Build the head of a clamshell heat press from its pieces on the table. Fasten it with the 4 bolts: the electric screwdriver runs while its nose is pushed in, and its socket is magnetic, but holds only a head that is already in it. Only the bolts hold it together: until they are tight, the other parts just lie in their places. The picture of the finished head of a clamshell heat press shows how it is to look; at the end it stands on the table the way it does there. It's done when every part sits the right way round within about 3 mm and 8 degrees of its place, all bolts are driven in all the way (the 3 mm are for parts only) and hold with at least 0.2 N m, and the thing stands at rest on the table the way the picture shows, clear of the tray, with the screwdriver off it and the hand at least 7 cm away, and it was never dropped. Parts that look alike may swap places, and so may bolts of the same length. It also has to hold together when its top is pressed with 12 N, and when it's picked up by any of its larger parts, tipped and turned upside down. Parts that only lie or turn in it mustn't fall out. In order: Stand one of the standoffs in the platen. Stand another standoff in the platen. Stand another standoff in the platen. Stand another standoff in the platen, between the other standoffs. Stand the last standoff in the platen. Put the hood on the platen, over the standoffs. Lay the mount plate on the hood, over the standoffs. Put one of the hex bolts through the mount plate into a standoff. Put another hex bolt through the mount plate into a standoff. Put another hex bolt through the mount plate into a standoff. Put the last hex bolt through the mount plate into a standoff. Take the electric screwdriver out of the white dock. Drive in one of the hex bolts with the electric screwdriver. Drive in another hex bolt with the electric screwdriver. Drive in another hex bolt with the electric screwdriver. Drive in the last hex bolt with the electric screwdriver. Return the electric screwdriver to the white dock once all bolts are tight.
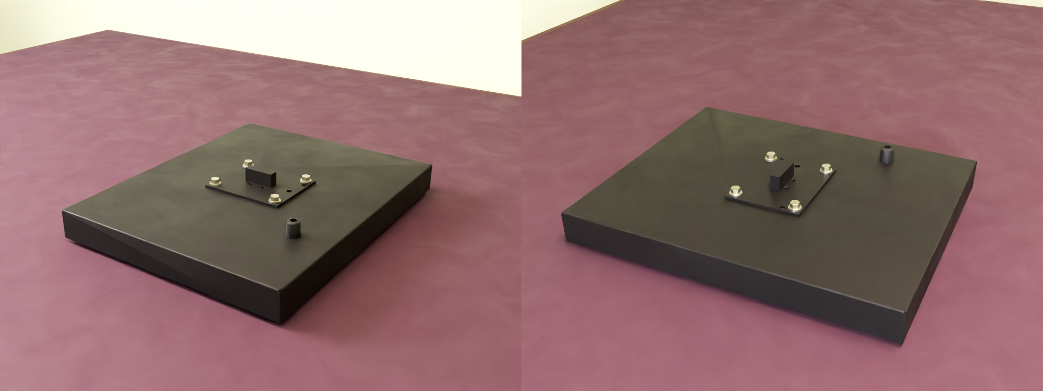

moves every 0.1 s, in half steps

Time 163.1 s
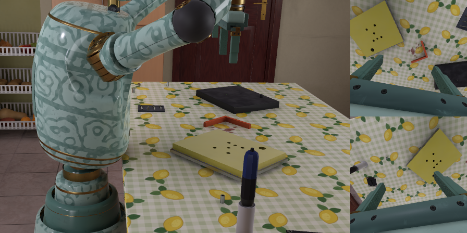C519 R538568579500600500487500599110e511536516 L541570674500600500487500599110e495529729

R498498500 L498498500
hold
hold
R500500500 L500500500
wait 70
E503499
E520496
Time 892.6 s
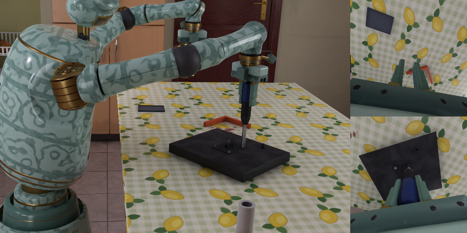C519 R562613622501600500568499427031e509570573 L520604737500600500598500518020e451564752

hold
hold
R496500500
R498500501
hold
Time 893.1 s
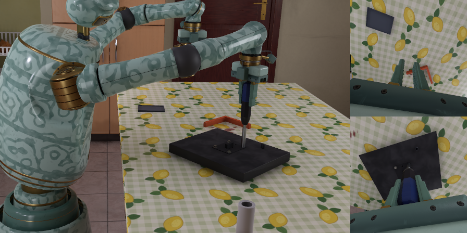C519 R562613621501600500568499427030e509570573 L520604737500600500598500518020e451564752

hold
hold
hold
hold
hold
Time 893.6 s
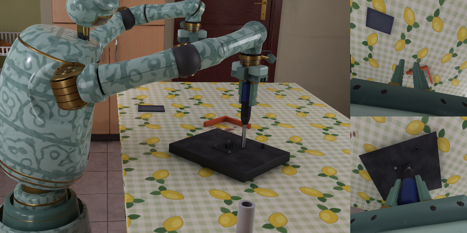C519 R562613622501600499568499427031e509570573 L520604737500600500598500518020e451564752

hold
hold
R498500501
R498498501
R498500501
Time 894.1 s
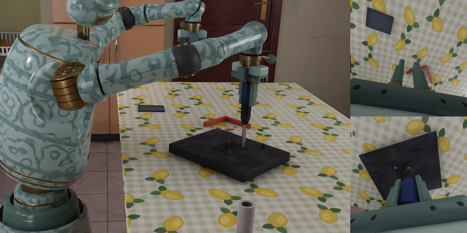C519 R562613621501600500568499427031e509570573 L520604737500600500598500518020e451564752

R498498501
hold
hold
hold
R497498499
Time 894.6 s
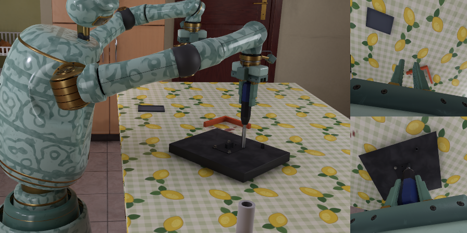C519 R562613622501600499568499427031e508570574 L520604737500600500598500518020e451564752

hold
hold
hold
hold
hold
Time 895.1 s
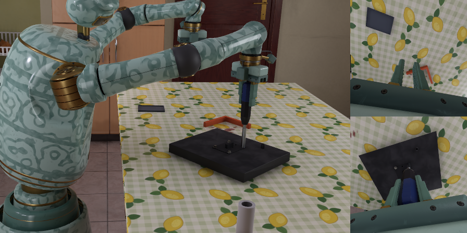C519 R562613621501600499568499427030e509570574 L520604737500600500598500518020e451564752

hold
hold
hold
hold
R498500501
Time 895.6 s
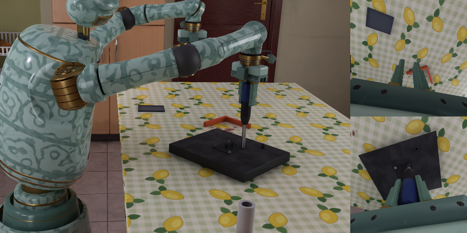C519 R562613621501600499568499427031e508570574 L520604737500600500598500518020e451564752

hold
hold
hold
hold
R498498501
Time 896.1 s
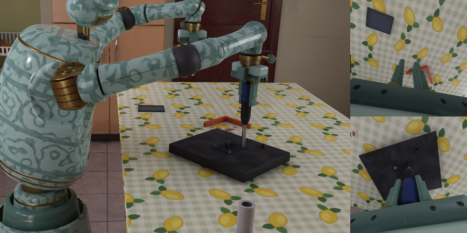C519 R562613621501600499568499427030e509570574 L520604737500600500598500518020e451564752

hold
hold
hold
hold
R497500499
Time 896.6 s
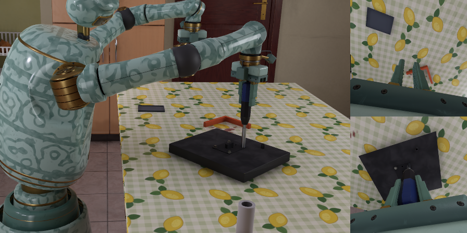C519 R562613622502600499568498427030e509570573 L520604737500600500598500518020e451564752

hold
hold
hold
hold
hold
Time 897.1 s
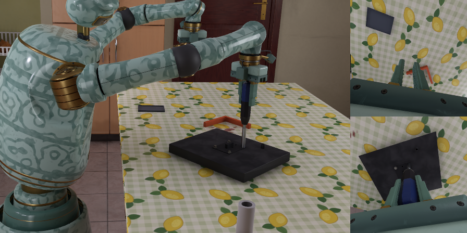C519 R562613622502600499568498427031e509570573 L520604737500600500598500518020e451564752

hold
hold
hold
hold
hold
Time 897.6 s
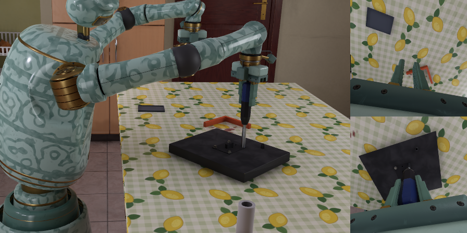C519 R562613622501600499568499427030e509570574 L520604737500600500598500518020e451564752

hold
hold
hold
hold
hold
